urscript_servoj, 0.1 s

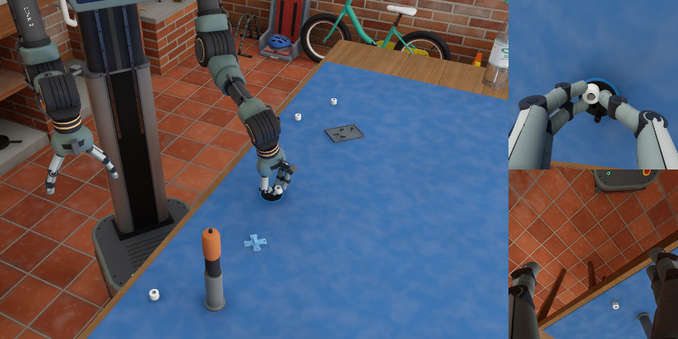R joints 3 -2 112 -2 -115 -91, 418 -229 184, 0 0 -100, 0 100 0, 126, tips 0 -75 146, 12 74 147, -12 74 147. L joints 21 -4 60 -19 -85 112, 508 258 40, -7 25 -97, 31 -92 -26, 10, tips 0 14 145, 12 -15 146, -12 -12 146. Torso joints 843. Base. Camera 1409 -303 924, -70 38 -61, 47 88 1
servoj([0.0508, -0.0375, 1.9516, -0.0411, -2.0018, -1.5861]) # right
rq_move(0) # right
set_thumb([0.000, -0.075, 0.146]) # right
set_index([0.012, 0.074, 0.147]) # right
set_middle([-0.012, 0.074, 0.147]) # right
servoj([0.3743, -0.0764, 1.0399, -0.3252, -1.4922, 1.9618]) # left
rq_move(234) # left
set_thumb([0.000, 0.014, 0.145]) # left
set_index([0.012, -0.015, 0.146]) # left
set_middle([-0.012, -0.012, 0.146]) # left
set_torso([0.843])
set_base([0.000, 0.000, 0.0000])

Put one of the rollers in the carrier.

servoj([0.3446, -0.0404, 1.0958, -0.2230, -1.4879, 1.9316]) # left
rq_move(255) # left
set_thumb([0.000, 0.005, 0.142]) # left
set_index([0.012, -0.005, 0.143]) # left
set_middle([-0.012, -0.006, 0.143]) # left
set_base([0.000, 0.000, -0.0002])
